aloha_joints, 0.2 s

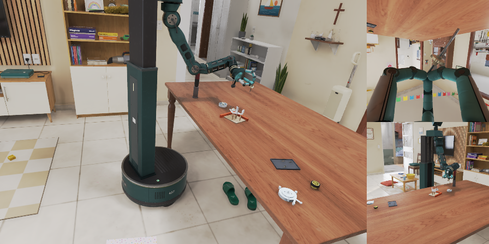R joints 25 25 85 -61 -95 -7, 494 -403 229, 35 -90 -25, 87 21 45, 3, tips 0 -11 135, 8 4 135, -8 5 135. Torso joints 687. Base. Camera -746 -1351 627, 53 73 -44, 83 -56 8
[0.429, 0.431, 1.478, -1.062, -1.654, -0.127, 0.02, 0.000, -0.011, 0.135, 0.008, 0.004, 0.135, -0.008, 0.005, 0.135, 0.687, 0.000, 0.000, 0.000]

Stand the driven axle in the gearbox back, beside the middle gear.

[0.446, 0.373, 1.461, -1.249, -1.676, -0.128, 0.00, 0.000, -0.009, 0.134, 0.006, 0.003, 0.133, -0.007, 0.004, 0.133, 0.687, 0.000, 0.000, 0.000]
